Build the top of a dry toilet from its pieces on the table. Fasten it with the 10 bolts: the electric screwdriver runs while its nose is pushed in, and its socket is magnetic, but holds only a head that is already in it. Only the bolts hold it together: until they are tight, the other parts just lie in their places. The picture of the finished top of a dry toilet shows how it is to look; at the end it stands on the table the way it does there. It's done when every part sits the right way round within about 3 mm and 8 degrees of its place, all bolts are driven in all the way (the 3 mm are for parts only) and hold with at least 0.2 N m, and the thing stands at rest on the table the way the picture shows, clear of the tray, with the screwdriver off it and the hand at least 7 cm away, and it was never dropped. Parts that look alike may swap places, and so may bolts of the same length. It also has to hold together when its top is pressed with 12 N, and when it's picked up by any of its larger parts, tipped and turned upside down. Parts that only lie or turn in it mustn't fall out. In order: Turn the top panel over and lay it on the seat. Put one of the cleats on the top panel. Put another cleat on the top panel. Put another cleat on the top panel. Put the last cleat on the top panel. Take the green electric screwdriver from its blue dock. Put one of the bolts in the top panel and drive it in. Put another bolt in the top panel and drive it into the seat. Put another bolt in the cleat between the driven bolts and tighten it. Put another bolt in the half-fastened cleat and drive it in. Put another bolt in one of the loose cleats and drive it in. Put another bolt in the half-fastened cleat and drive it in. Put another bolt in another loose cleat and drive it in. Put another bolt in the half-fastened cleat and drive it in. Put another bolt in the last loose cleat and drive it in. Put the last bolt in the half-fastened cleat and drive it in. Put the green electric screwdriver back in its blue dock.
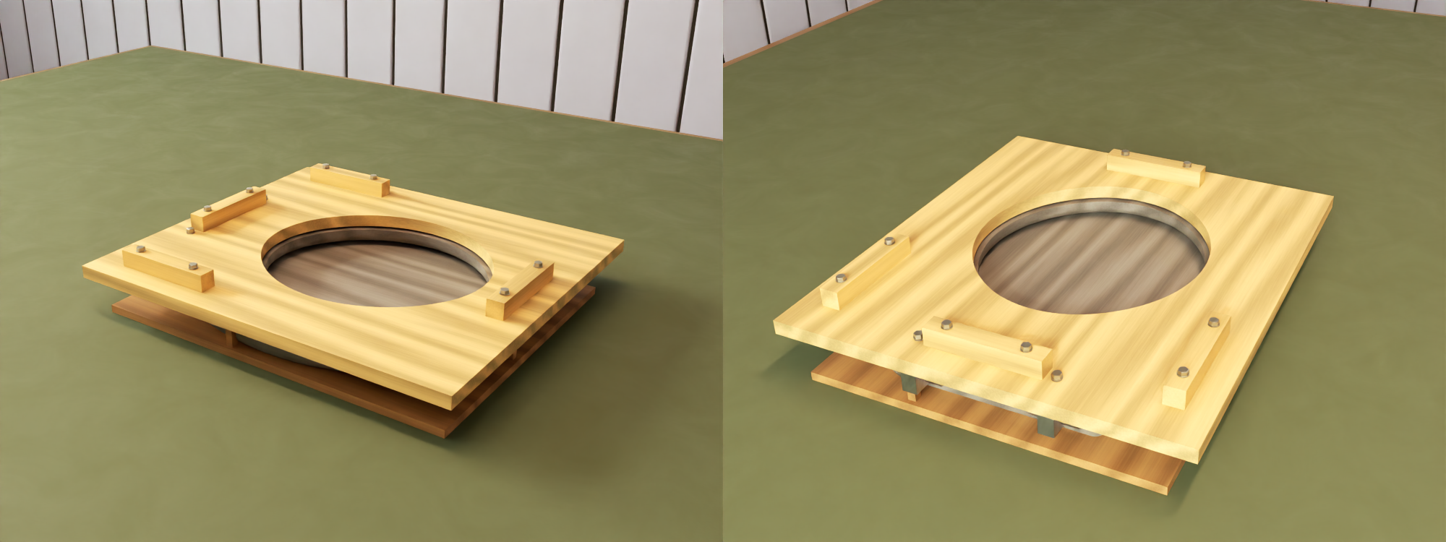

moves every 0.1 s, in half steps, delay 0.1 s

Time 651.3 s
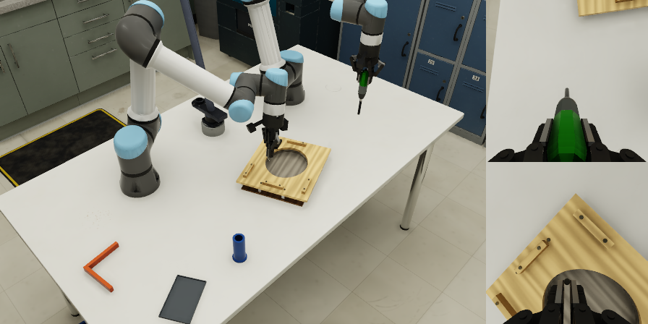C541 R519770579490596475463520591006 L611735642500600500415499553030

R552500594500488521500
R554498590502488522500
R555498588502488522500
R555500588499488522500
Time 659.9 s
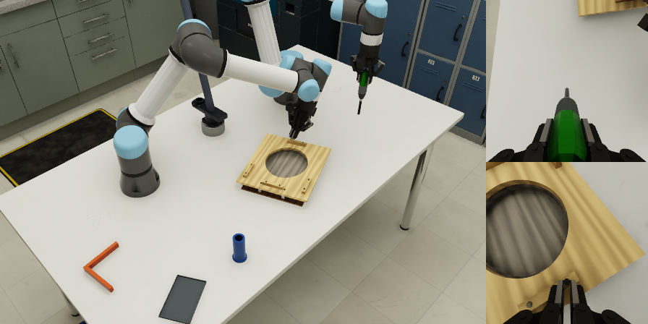C541 R543783620463587468441505581006 L611735642499600500415499553030

R501502498
hold
R501500498500500500514
R501500498500500500505
hold
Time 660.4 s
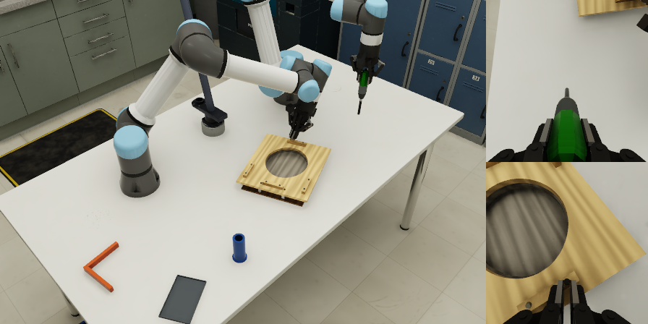C541 R543783619463587468441505581009 L611735642499600500415499553030

hold
R500494500
R499480502
R499466497503498499500
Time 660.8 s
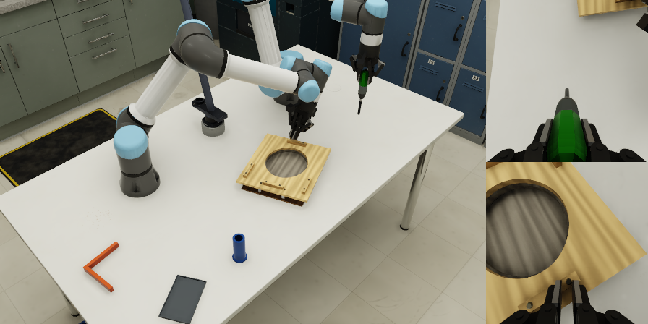C541 R543782619463587468441505581011 L611735642499600500415499553030

R495458488505492498500
R490462476512486499540
R484476466518480501540
R480488457522474501540
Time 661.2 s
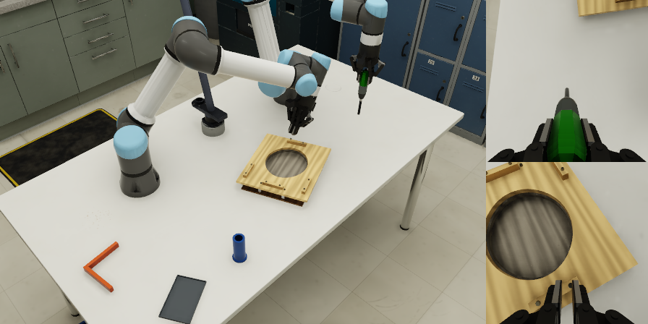C541 R542774616466589471435500576025 L611735642499600500415499553030

R479492459525472500513
R482490458526472498500 L493498496
R482488458524472497500 L478498490
R481488456522472496500 L454496484
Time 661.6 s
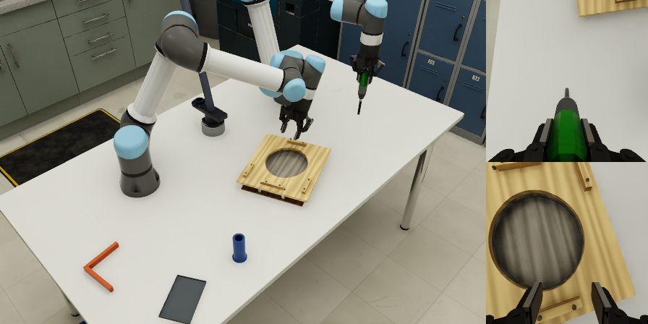C541 R538773608470593480422489562054 L611735642499600500415499553030

R481488456521470495500 L428498477
R483490457522470494500 L410498472
R485490456522470494500 L404494467
R483490455522470494500 L404492464
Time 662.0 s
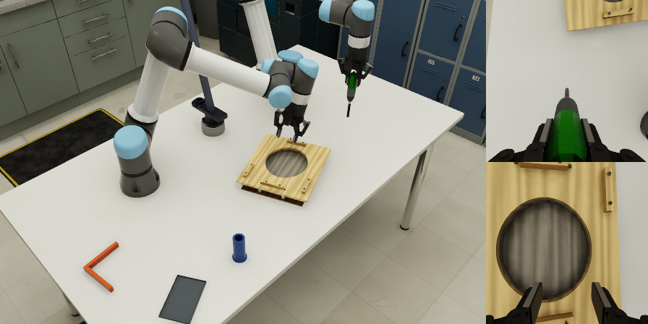C541 R533770597478597491409483538054 L594735636500600500415500552030

R483490455520470493500 L403494466
R483490457518470492500 L402498467
R480488457518470492500 L400502466
R480486457519470490500 L397504463
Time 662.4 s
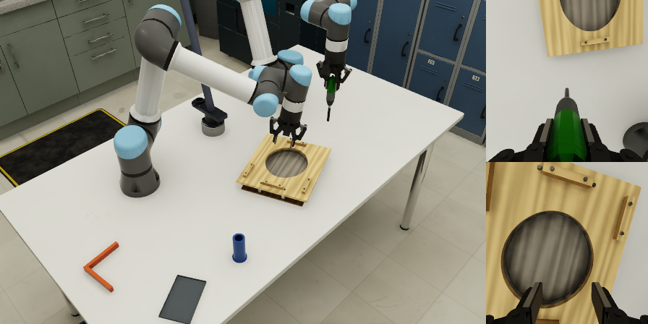C541 R530768589483599500403483517054 L575734629500600500415500553030

R481484456517470489500 L397502463
R482486454518470487500 L395498464
R481488456518470487500 L395496466
R481492456517470486500 L420504475
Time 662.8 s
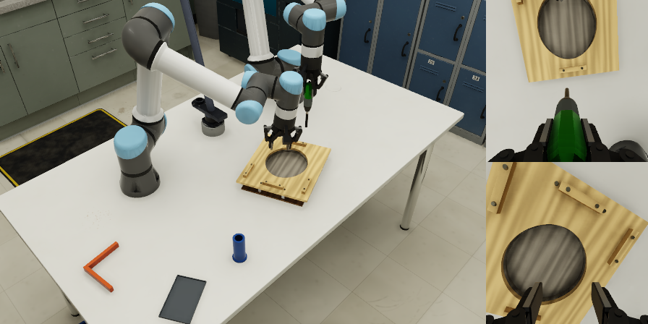C541 R525765578491599513401493489054 L550735620500600500415500552030

R482488454515470485500 L453518486
R481490456515470485500 L480520494
R481488456513470484500 L495510497
R481488456514470483500
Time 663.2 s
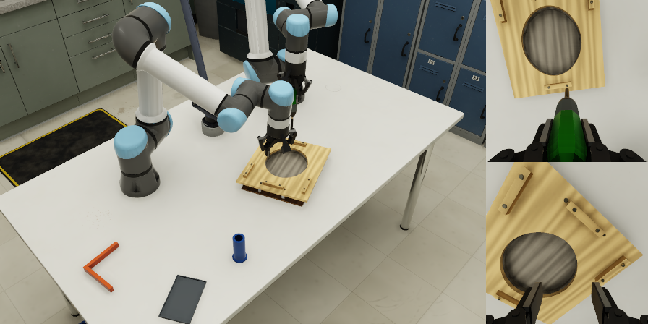C541 R522763569497598522405505469054 L541738618499600500415499553030

R481486456514470483500
R481488456512472482500 L500498500
R481488456510472481500
R481490456510472481500
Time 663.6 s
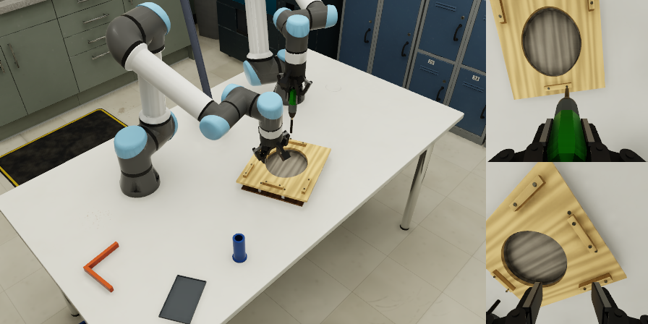C541 R517760558506594533418523448054 L541738618499600500415499553030

R483490457510472481500
R483490457511472479500
R483488457510472478500
R484488457508472477500
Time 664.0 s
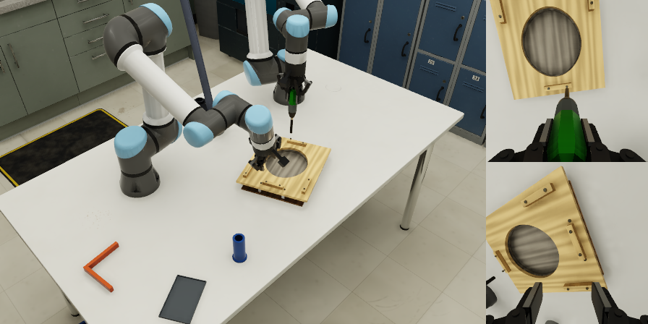C541 R513757549512590543435540435054 L541738618499600500415499553030

R485490456509472475500
R483490455509474475500
R483490455507474474500
R482488454507474474500
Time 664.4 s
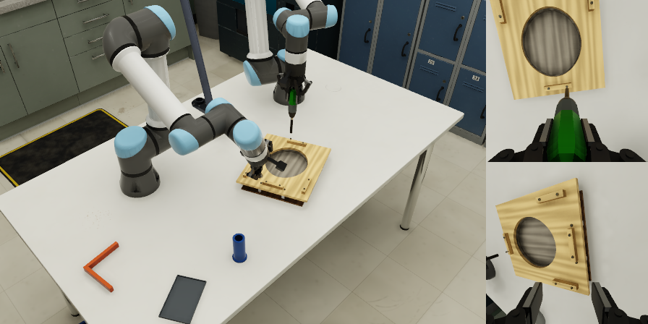C541 R510755539519584551459554427054 L541738618499600500415499553030

R479490455507476474500
R479490455505476473500
R483490457506476472500
R483488457504478471500
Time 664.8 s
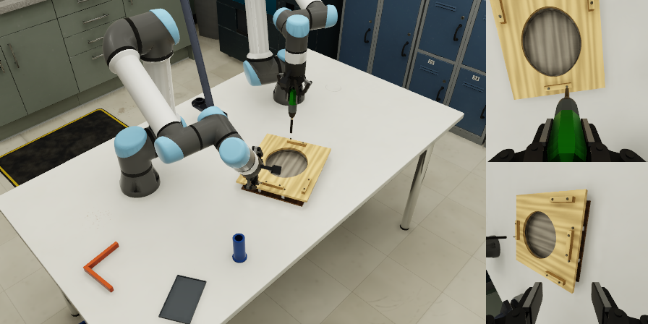C541 R505753529526577559485563424054 L541738618499600500415499553030

R482488454504478471500
R482486454503478470500
R483486457503480470500
R483486457503480470500
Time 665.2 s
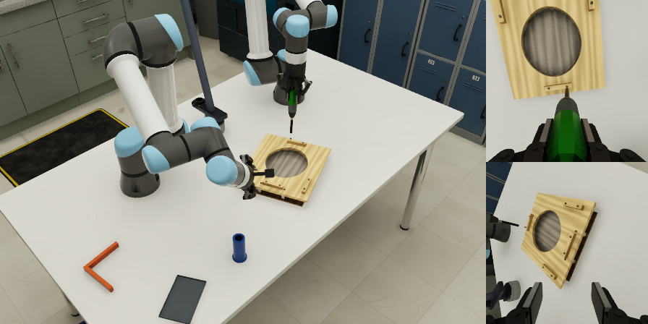C541 R502750519532568566512566426054 L541738618499600500415499553030

R481486456504480468500
R479486455504480468500
R477486454502482467500
R477488454502484467500
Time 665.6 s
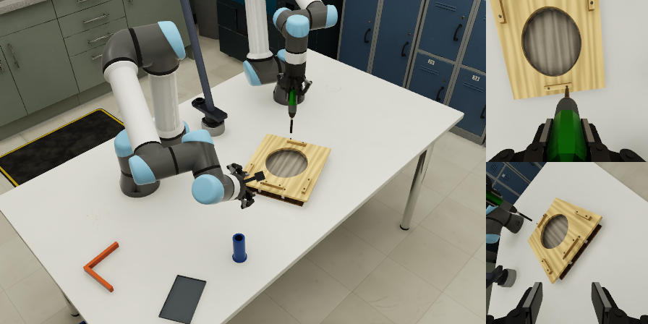C541 R497746510537559572538561431054 L541738618499600500415499553030

R479490455502484467500
R482490454500484466500
R483490455500486466500
R484490457500486466500
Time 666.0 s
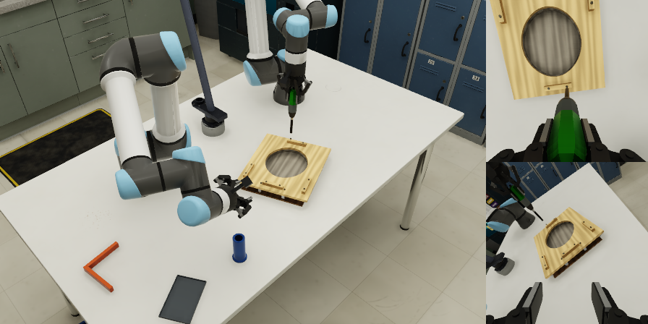C541 R493744500542548577560548436054 L541738618499600500415499553030

R483492457501488464500
R483490457499488463500
R483488457499490463500
R485486456499490463500
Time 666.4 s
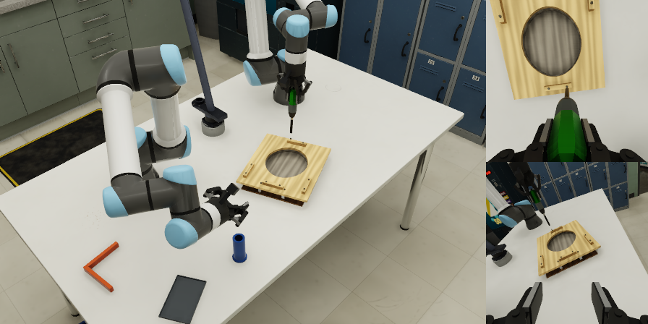C541 R489742490547537580576530442054 L541738618499600500415499553030

R484488453499492463500
R483488457498492465500
R482490458498494465500
R487494470500494475500
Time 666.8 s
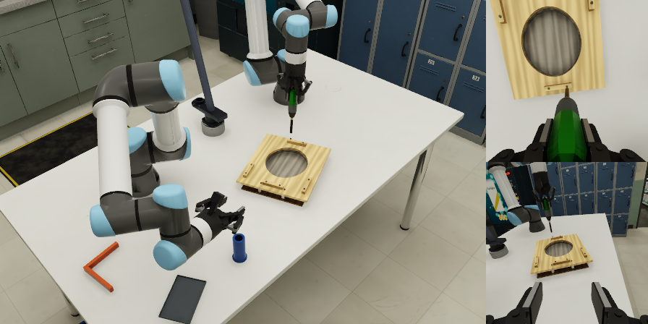C541 R486739480550526583584507447054 L541738618499600500415499553030

R494498486
hold
R500500500501500498500
hold
